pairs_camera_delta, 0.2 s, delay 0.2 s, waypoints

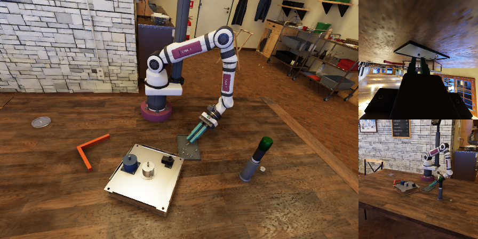R 54 91 763, -69 72 -9, 63 54 -55, 12. Camera 1329, 11 -77 -62

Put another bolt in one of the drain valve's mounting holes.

position x=-7 y=+11 z=+3 rotation rx=-0.1 ry=-0.5 rz=-0.4
